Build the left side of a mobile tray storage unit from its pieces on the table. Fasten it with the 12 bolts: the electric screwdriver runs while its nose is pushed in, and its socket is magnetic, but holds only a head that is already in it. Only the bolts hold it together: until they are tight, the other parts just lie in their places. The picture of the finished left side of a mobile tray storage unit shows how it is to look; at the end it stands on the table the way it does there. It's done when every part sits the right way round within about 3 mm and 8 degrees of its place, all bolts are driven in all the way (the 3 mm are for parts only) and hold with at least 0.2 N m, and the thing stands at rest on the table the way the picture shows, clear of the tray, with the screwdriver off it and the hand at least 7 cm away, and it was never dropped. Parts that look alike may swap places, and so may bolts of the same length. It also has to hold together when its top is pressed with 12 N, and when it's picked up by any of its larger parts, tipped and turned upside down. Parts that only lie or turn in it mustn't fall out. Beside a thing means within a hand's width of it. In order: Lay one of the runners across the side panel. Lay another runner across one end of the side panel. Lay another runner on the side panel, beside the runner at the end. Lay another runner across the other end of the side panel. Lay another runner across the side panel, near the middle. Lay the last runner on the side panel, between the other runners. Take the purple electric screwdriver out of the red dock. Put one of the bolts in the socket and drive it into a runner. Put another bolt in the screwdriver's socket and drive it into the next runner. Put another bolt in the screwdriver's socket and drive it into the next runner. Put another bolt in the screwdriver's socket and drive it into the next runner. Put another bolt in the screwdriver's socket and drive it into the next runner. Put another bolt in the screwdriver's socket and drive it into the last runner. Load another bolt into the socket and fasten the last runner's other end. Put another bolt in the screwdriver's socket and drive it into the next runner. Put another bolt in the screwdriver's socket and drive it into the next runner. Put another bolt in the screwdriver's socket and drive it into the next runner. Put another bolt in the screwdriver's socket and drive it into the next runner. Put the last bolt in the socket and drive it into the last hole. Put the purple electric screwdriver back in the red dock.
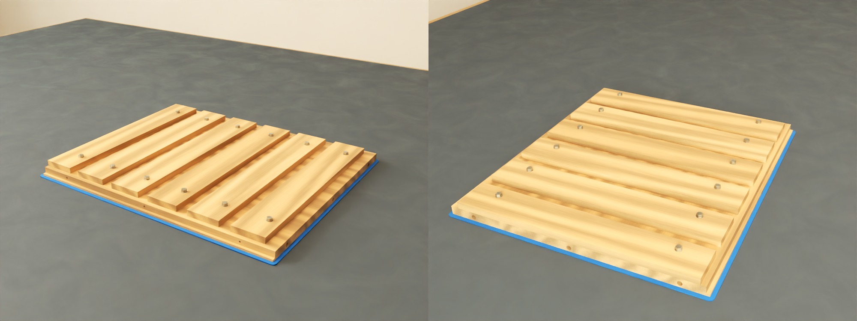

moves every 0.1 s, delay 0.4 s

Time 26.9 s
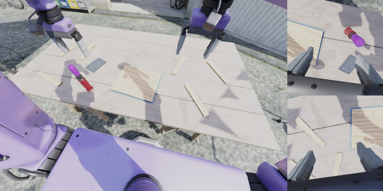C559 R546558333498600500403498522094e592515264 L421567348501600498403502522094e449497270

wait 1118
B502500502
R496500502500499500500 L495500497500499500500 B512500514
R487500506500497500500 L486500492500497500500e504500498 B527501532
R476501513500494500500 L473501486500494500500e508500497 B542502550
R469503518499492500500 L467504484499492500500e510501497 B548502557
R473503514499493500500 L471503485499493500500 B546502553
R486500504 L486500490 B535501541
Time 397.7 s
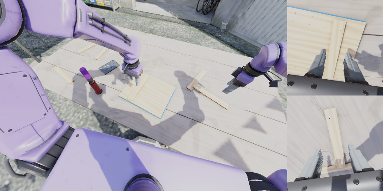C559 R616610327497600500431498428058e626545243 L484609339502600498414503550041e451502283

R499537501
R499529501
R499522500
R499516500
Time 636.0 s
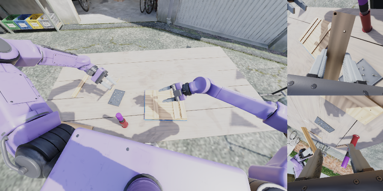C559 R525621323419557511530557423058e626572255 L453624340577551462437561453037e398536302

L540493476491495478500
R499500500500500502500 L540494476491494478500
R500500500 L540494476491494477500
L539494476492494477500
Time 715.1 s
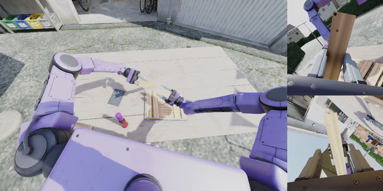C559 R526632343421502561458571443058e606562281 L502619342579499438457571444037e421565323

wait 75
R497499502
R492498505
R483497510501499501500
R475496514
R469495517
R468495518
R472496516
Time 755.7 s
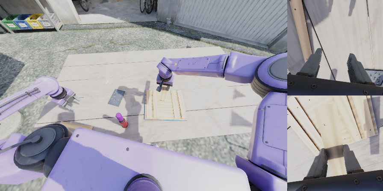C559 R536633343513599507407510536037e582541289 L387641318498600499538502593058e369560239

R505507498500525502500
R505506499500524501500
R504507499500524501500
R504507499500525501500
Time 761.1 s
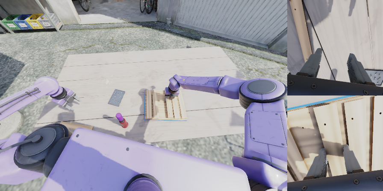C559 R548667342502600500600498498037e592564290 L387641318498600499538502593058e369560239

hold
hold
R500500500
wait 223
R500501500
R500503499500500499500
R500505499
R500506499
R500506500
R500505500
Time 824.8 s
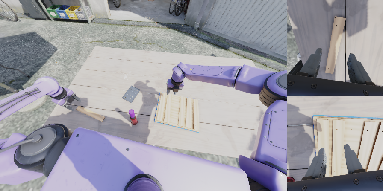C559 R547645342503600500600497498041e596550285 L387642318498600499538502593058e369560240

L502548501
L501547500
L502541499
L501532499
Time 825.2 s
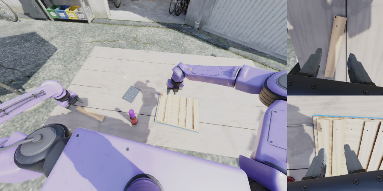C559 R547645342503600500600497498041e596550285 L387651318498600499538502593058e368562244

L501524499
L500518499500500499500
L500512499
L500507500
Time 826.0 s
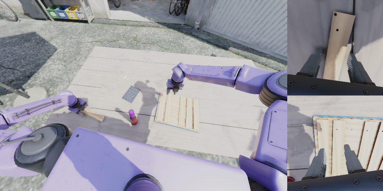C559 R547645342503600500600497498041e596550285 L388672318499600498538502593058e367566254

L500501500500500500460
L500501500500500500460
L500501500500500500490
L500501500500500500490
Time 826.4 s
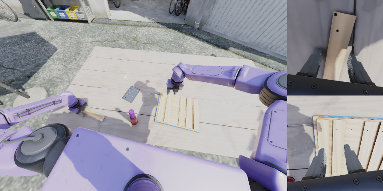C559 R547645342503600500600497498041e596550285 L388673318499600498538502593057e367566255

L500501500500500500490
hold
hold
hold
hold
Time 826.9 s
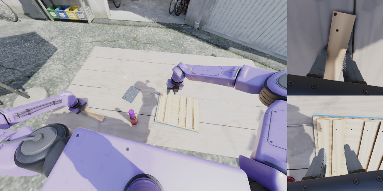C559 R547645342503600500600497498041e596550286 L388673318499600499538502593037e367566255

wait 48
L500500500
L500498500
L500496500
L500490500
L500485500
L500479500
L500476501
L500477500
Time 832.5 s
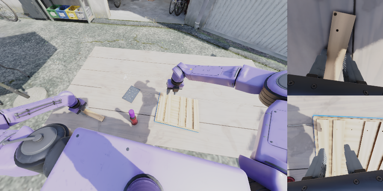C559 R547645342503600500600497498041e596550285 L388672318499600499538502593037e367566254

L500480500
L500486499
L500491500
L500495500
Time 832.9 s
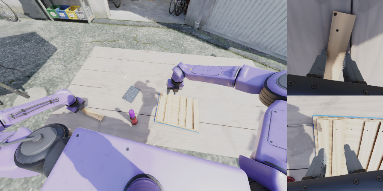C559 R547645342503600500600497498041e596550285 L388665318499600499538501593037e367564249

hold
hold
L500500500
hold
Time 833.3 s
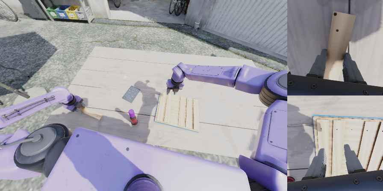C559 R547645342503600500600497498041e596550285 L388661318499600499538502593037e367563247

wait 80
R500500500500500500517
hold
hold
hold
hold
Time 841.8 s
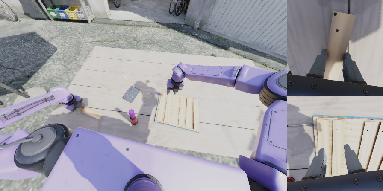C559 R547645342503600500600497498041e596550285 L388660318499600499538502593037e367563247

L500496500
L500491500
L502481500499500500500
L504472501
L512470506495498498500
L522474512491497496500
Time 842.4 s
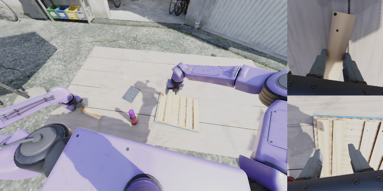C559 R547645342503600500600497498058e596550285 L388660318499600499538502593037e367563247

L533482519485495493500
L541488523482494492500
L546492526480493490500
L549493527480493490500
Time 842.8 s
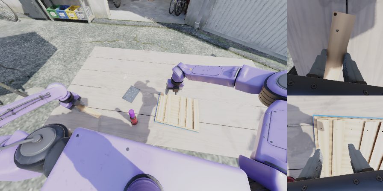C559 R547645342503600500600497498058e596550286 L390651319500600496537503593037e367563247

L550493527480493489500
L550493527480493489500
L550492527481493488500
L550492527481492488500
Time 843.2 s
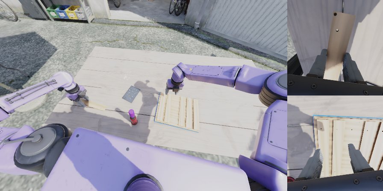C560 R547645342503600500600497498058e596550285 L403647326510597477531519593037e368567266

L550492525482492488500
L551492522482493487500
L553492517483493487500e529516537
L555491513484493487500
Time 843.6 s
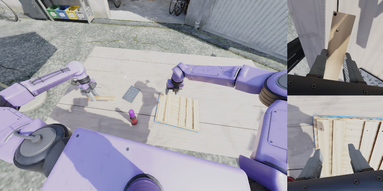C559 R547645342503600500600497498058e596550285 L419645335525587457527537589037e375573286

L556491508484493487500
L557490504484493487500
L557491501485493487500
L558491499485493487500
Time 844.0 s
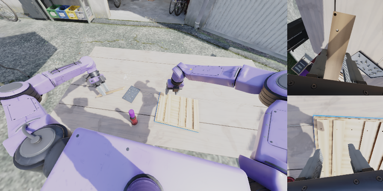C559 R547645342503600500600497498058e596550285 L436643343541571443527551582037e385577300

L558491498486493486500e523517513
L559490498486493486500
L559490497486493485500
L559491498486493485500
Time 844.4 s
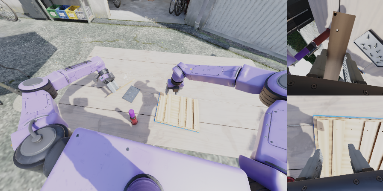C559 R547644342503600500600497498058e596550285 L455640344555553435529561574037e394581307

L558491498486493485500
L558491499487493485500e526523507
L553491499488493486500
L547492499490494488500
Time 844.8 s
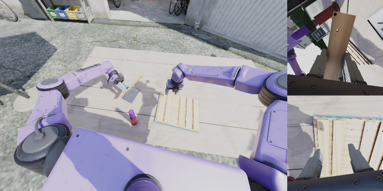C559 R547646342503600500600497498058e596551286 L475638343566532432534568565037e402588311

L536493500492495490500
L525496499495497493500
L514498500497498496500
L507499499
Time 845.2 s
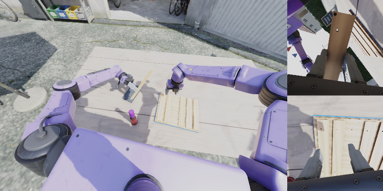C559 R547645342503600500600497498058e596550285 L494634343575509434541571557037e411594313

hold
hold
hold
hold
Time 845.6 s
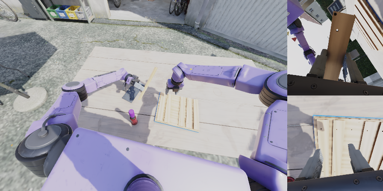C559 R547645342503600500600497498058e596550285 L502633343577499437545571554037e415597314

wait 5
R499501500501500501500
R497504502503499503500
R493507505506498507500
R489510509509496511500e511510496
R484512512513495514500
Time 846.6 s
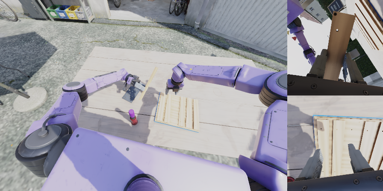C559 R547645342503600500600497498058e596550285 L503633343578499437545571554037e415597314

R479513513516495518500e517515492
R474510513519495522500 L500500500
R471505513521495525500e523521486
R469497512523495528500
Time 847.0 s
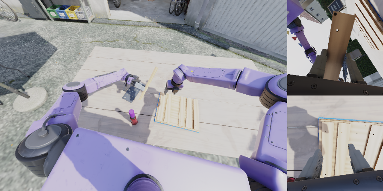C559 R544648344493599509600507502058e599553284 L503633343578499437545571554037e415597314

R468489510524496530500e525523481
R469480506525497532500
R472471502526498533500e524522477
R478465498526499533500 Le499503499
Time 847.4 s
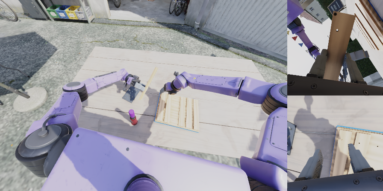C559 R535650349467590529594531512058e606560280 L503633343578499437545571554037e415597314

R484458494526500532500
R490456490524500530500
R495454487523500527500e516513477
R498457485520500524500
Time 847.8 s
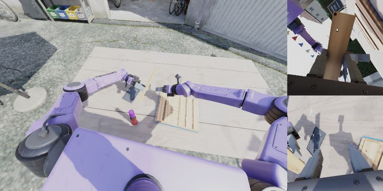C559 R526643350438561550578557527058e614569273 L503634343578499437545571554037e415597314

R501462484517500521500
R503469486514500517500
R504477489511500513500
R503485492507500508500
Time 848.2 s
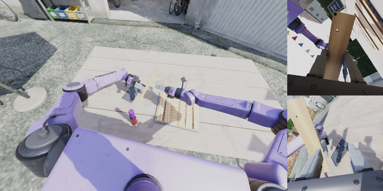C559 R523627346425524561558569544058e620574265 L503633343578499437545571554037e415597314

R502492496504500504500
hold
hold
hold
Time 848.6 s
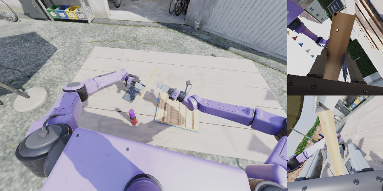C559 R525619342423503563546571553058e622576260 L503633343578499437545571554037e415597314

hold
hold
hold
hold
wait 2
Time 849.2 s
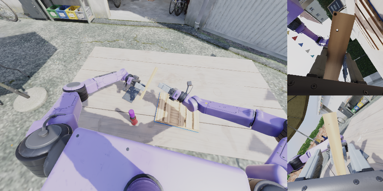C559 R525618342423501563546570554058e623577260 L503633343578499437545571554037e415597314

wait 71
R498500501
R495500503
R488501507
R478503512
R471504516
R467504518
R470504517
R476502515e482507520
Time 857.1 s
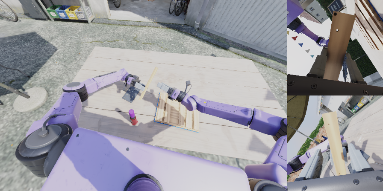C559 R522618344422501563545570554058e621578263 L503633343578499437545571554037e415597314

R483501512
R490500508
R494500505
hold
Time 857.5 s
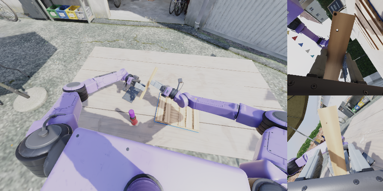C559 R511620350422501563545571555058e614582270 L503633343578499437545571554037e415597314

hold
hold
hold
R501500500500500500460
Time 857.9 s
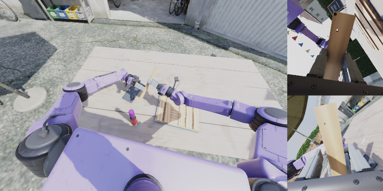C559 R508620352422501563545571554058e612582273 L503633343578499437545571554037e415597314

R501500500500500500460
R500500500500500500462
hold
hold
hold
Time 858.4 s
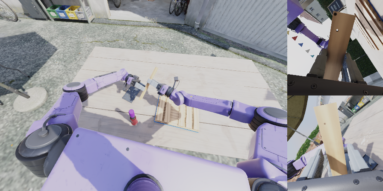C559 R508620352422501563546570554037e612582273 L503633343578499437545571554037e415598314

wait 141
L500500500500500500527
hold
hold
hold
R501499499
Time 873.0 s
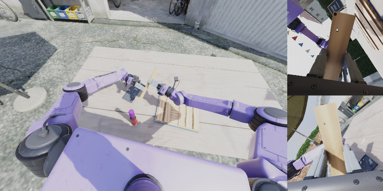C559 R508620352422501563545571554037e612582273 L503633343578499437545571554041e415597314

R507500496 L497500502
R516501492499501498500 L494500504
R524507497495502494500 L487500509
R528513505491504489500 L481500514
R529518514487504485500 L474500519
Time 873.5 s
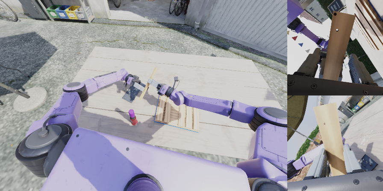C559 R509620352422501563546570554037e612582273 L503633343578499437545571554064e415598314

R529521519485505483500 L470501522501501501500
R530522520484505483500 L472504519504503503500
R530522520484506483500 L476507513506506506500
R531522519484505483500 L483511504510509509500
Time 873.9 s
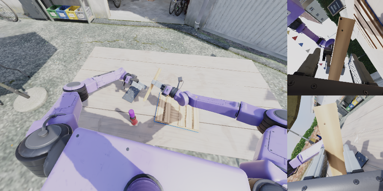C559 R517623353425514565554570547037e616578270 L497633347578499437545571554064e416597314

R531521518484505483500 L488514498512512511500
R532522517483505483500 L491516493515513512500
R532521513483506483500 L492517493516513512500
R531521507483506483500 L491516492517513512500
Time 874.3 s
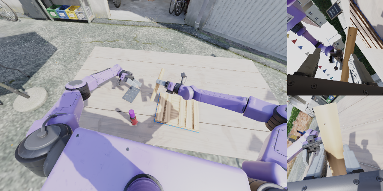C559 R527631359434539564569565531037e615569272 L488635352574507433544570556064e419595316

R529520500483506484500 L491516492517513511460
R526520492482506484500 L491515493518514511460e494491502
R524520485482506484500 L491516494518514510460
R522519476482506484500 L491516494518514509483
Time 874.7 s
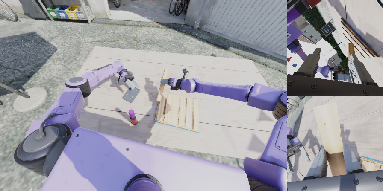C559 R537638364448562558582555515037e608556277 L485641350561529426543566562064e420591318

R521519469482505485500 L491516495518513508500
R521519464481505485500 L491516495519513507500
R520519461481505486500 L491515495519513507500
R520519460481505486500e475483506 L491515495519513506500
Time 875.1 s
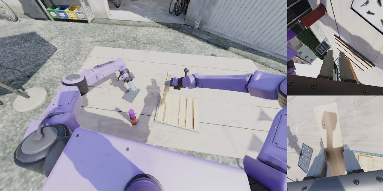C559 R545645360464581546591541500037e599544281 L482645348545550426546558567004e418588319

R519518460481505486500 L491515496520513506500
R518518459480505487500 L491515497520513504500
R517518460480505487500 L491515497520513504500e486499494
R515520463482505489500 L492515497520513503500
